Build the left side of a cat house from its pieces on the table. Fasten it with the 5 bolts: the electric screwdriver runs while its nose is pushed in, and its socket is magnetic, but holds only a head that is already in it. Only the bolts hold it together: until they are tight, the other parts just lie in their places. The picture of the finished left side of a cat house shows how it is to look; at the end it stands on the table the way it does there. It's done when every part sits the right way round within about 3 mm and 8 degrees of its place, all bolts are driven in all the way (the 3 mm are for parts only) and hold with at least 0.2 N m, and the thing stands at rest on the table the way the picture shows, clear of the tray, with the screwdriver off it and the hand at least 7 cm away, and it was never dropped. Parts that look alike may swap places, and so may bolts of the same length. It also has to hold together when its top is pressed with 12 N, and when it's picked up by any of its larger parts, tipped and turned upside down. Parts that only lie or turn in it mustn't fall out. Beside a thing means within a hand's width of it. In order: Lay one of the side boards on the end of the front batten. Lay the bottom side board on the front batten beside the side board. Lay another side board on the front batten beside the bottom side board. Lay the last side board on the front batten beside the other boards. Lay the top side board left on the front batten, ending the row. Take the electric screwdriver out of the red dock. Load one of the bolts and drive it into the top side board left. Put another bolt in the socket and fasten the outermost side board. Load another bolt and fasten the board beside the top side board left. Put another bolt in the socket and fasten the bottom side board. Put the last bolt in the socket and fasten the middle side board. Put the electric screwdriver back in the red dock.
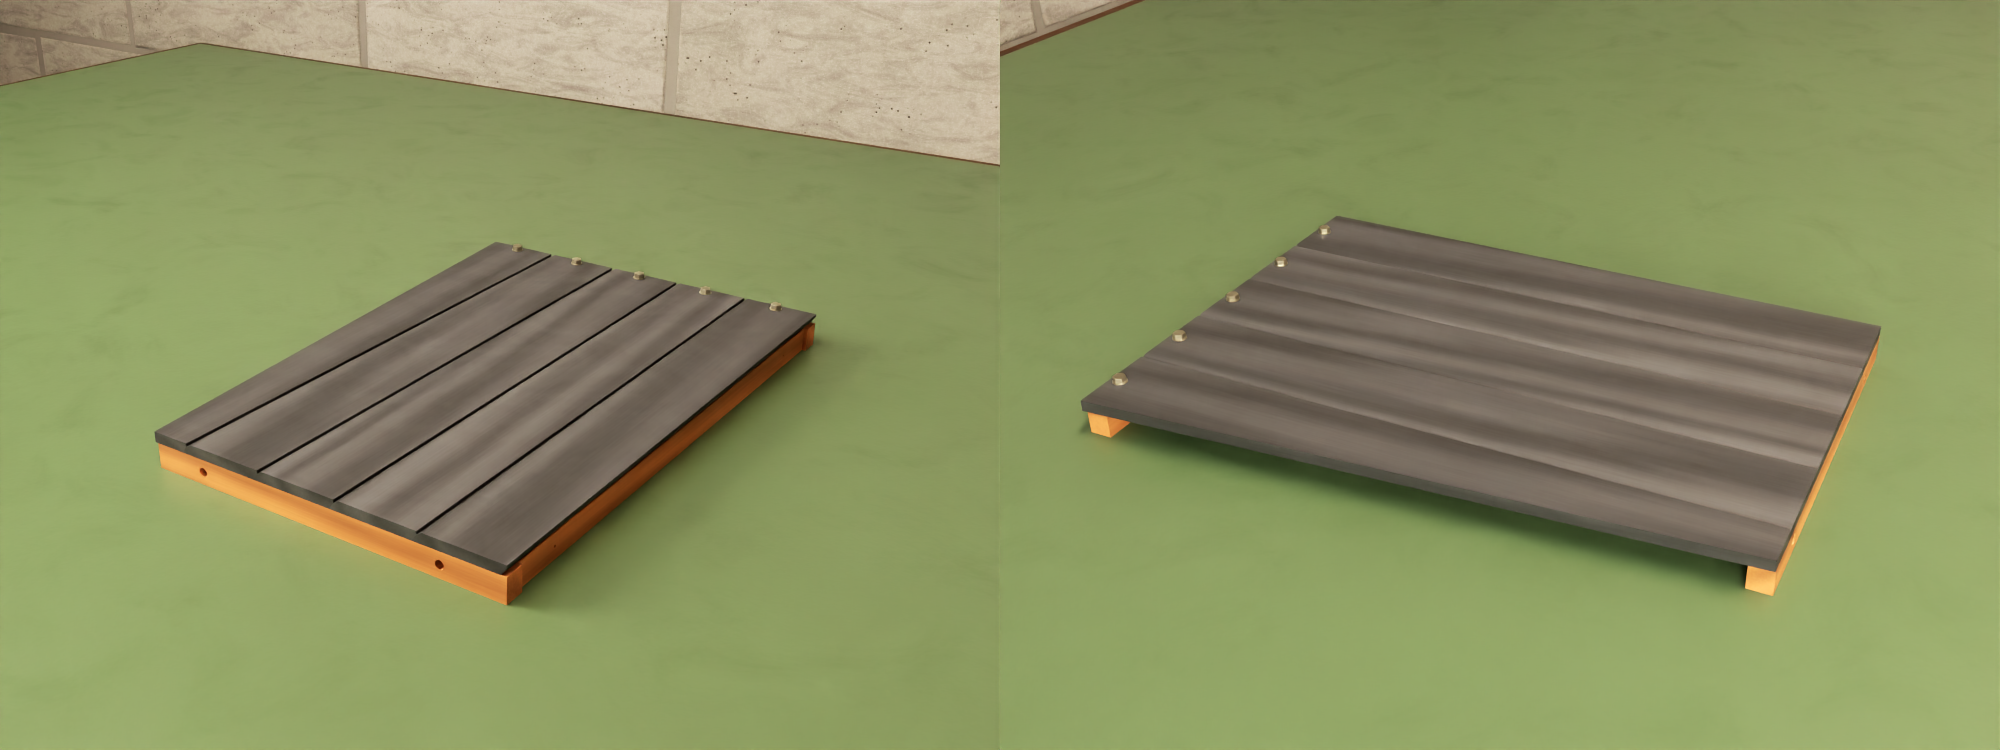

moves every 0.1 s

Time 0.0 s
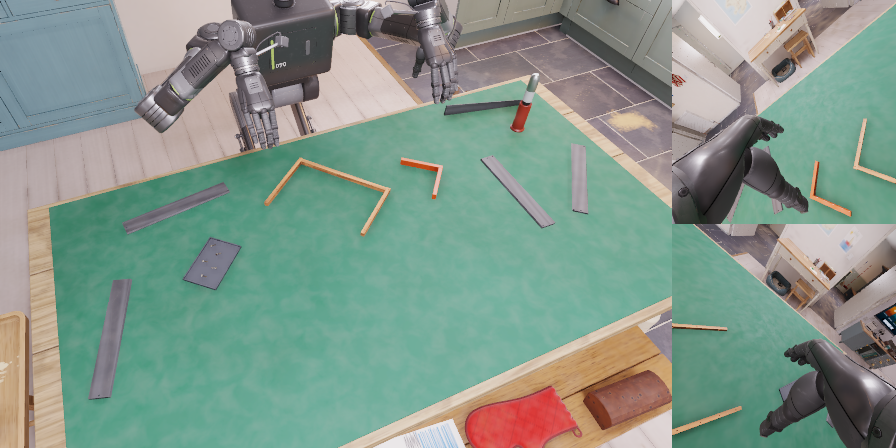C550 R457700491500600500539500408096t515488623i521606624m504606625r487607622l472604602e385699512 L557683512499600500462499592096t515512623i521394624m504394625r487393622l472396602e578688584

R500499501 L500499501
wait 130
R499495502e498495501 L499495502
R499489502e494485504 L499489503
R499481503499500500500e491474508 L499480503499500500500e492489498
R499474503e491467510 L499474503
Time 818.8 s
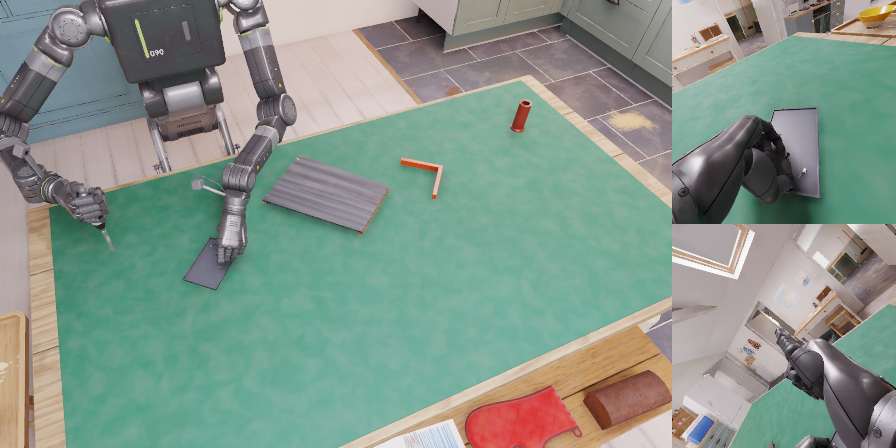C550 R382693432597494521521490403000t565595580i522541573m505540572r489537570l472543572e281711506 L421771445465594494485501599003t518466606i518440608m506457574r490460566l479461559e457730549

Lt500495498i500505498m500500498r500500498l500500498
Lt500493496i501507496m500500497r500500497
Lm500500497r500500497l501500497
L500500501t501495498i501504498m500500497r500500497
L500500501i500503499m500500497r500500497l501499498
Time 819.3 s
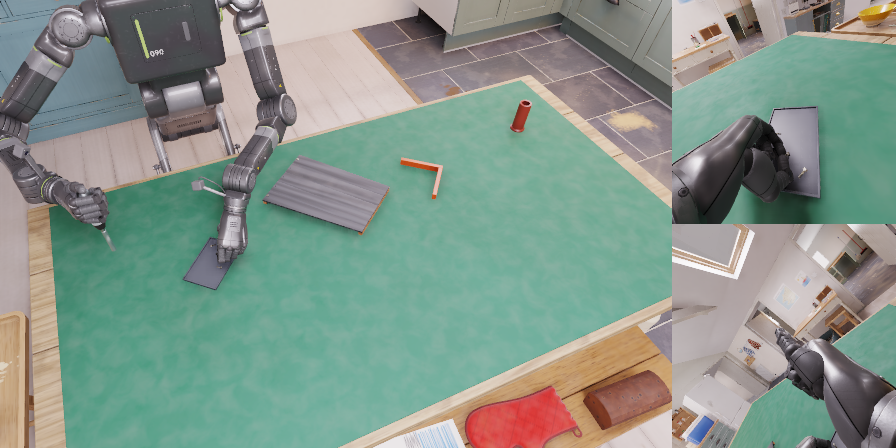C550 R382693432597494521521490403000t565595580i522541573m505540572r489537570l472543572e281711506 L422772445465594494485500599000t518460603i519446605m507457570r490460563l479461556e457730549

Lm500500497r500500497l500500498
L500501501t500496499i501504499m500500497r500500497l500500498
Lm500500497l500500498
Li501505499m500500497r500499497l500499498
L500501502t500495498m500500497l500499498
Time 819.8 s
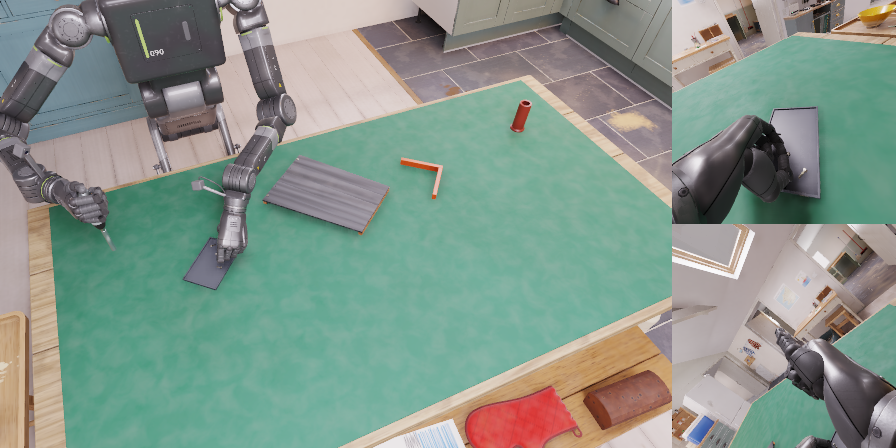C550 R382693432597494521521490403000t565595580i522541573m505540572r489537570l472543572e281711506 L421772445465594494485501599000t518460604i520447606m507457565r490459558l479460553e456730549

Lm500499498
Lr500499499l500499499
Lm500499499l500499499
Lr499499499
Lr499499499
Le486506502
Li501505497
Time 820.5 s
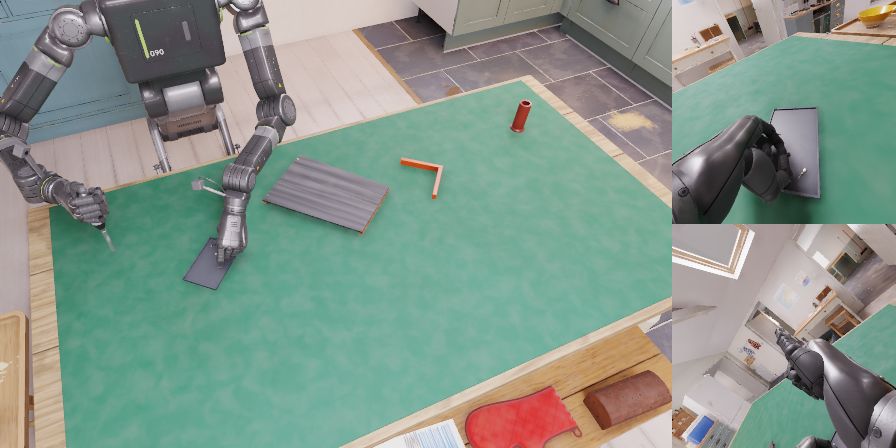C550 R382693432597494521521490403000t565595580i522541573m505540572r489537570l472543572e281711506 L421771445465594494485501599000t518460604i520447606m507455563r490458556l478458551e455731550

L500501502t501490495i501509495
L501500501t502488493i502511493
L501499501t502487493i501512492
L501497502
L501494502
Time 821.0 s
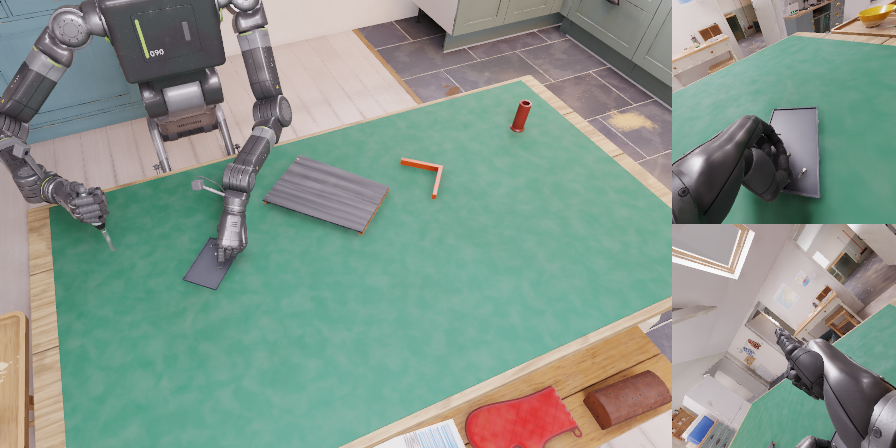C550 R382693432597494521521490403000t565595580i522541573m505540572r489537570l472543572e281711506 L421771445465594495485500599000t518459605i519447607m507455563r490458556l478458551e453731550

L501491501
L501491500500500500500
hold
L500498501
hold
hold
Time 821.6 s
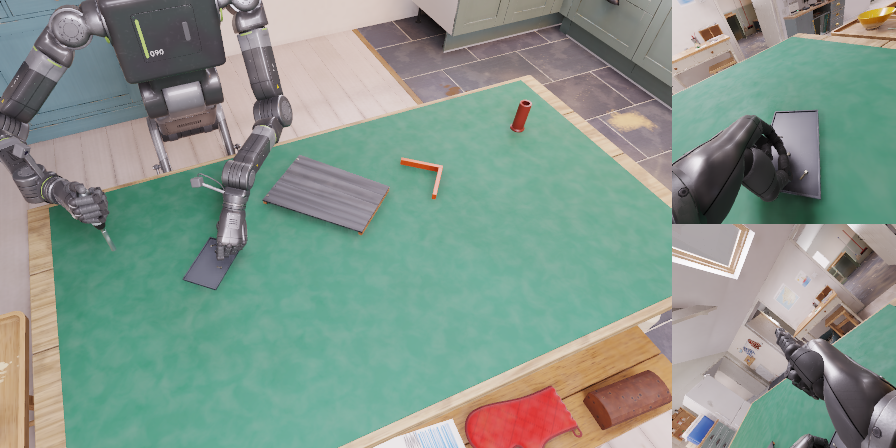C550 R382693432597494521521490403000t565595580i522541573m505540572r489537570l472543572e281711506 L421769445465594495485500599000t518459605i519447607m507455563r490458556l478458551e454731550

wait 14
L501497501
L501492501500500501500e506499499
L504484504499499504500e515497502
L508475510498498508500e527496508
R504499504500500499500 L515471520497496513500e534497520
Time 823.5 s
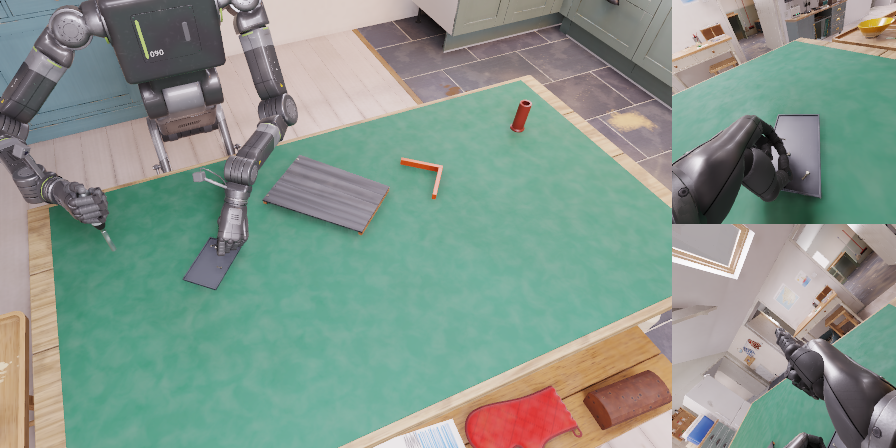C550 R382693432597494521521490403000t565595580i522541573m505540572r489537570l472543572e281711506 L423763446461592493484501599000t518459605i519447607m507455563r490458556l478458551e459730551

R510503510501500496500 L522475532497496516500
R519506520504500491500 L528484540497495518500
R528509532506500486500e530544527 L532493545496496518500
R534509539508500481500 L534500546496496517500
R539510541509500479500 L535505549497496516500
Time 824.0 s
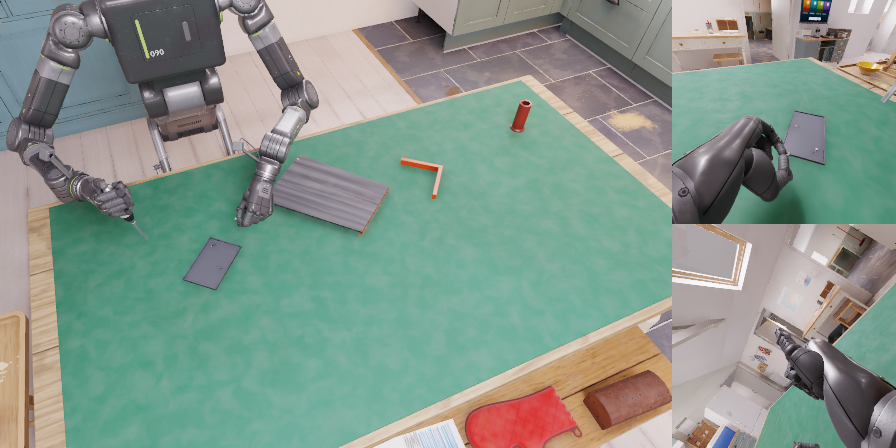C550 R392696443594474520519494402000t565595580i522541573m505540572r489537570l472543572e293727516 L436756464438577484476501597000t518459605i519447607m507455563r490458556l478458551e474733574

R541509540509500478500 L531506547497496515500
R542508541509500478500 L524503540497496515500
R541507542509500478500e572529559 L516498530497497514500
R542508542509499479500 L508494518498497512500
R536507535508500481500e560506550 L501494508499498507500
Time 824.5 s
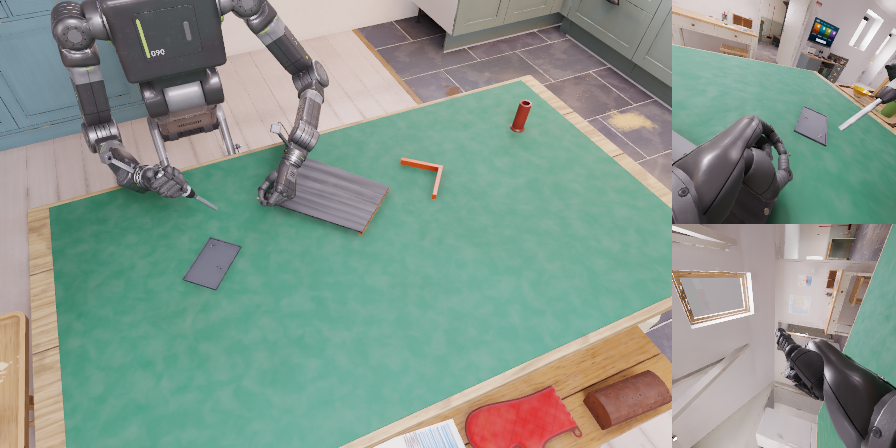C550 R412699463577438513519502402000t565595580i522541573m505540572r489537570l472543572e327745543 L446756482422558476470499595000t518459605i519447607m507455563r490458556l478458551e480731596

R527504527506500486500e541500535
R515501516504500491500e520498519 L499499500500500501500
R506500507
hold
hold
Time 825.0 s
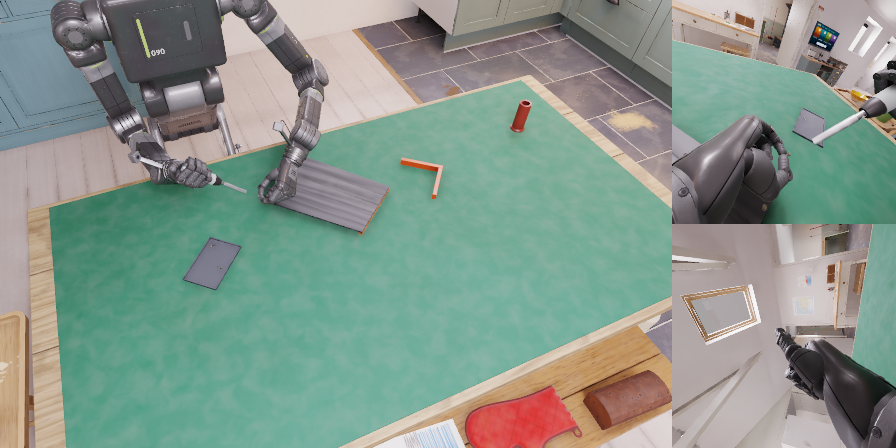C550 R420700470567426509519505402000t565595580i522541573m505540572r489537570l472543572e339745553 L446755483421556475469498595000t518459605i519447607m507455563r490458556l478458551e480731597

R499499499
hold
hold
L499499500
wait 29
L498499499498498499500
L496498499494494497500
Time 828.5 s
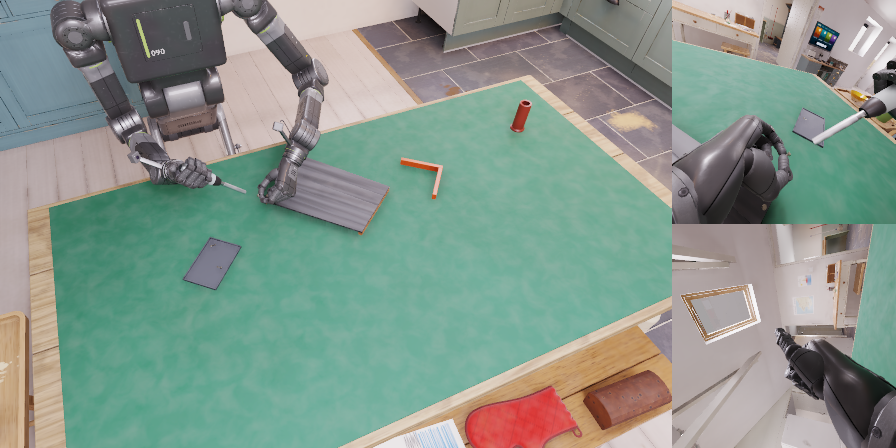C550 R420700470567427509519505402000t565595580i522541573m505540572r489537570l472543572e339745553 L446755483421556474468499595000t518459605i519447607m507455563r490458556l478458551e479732598

L493497499489488495500
L490495498484483494500
L488494497482480493500
L488494497481479492500
L489494497483481493500
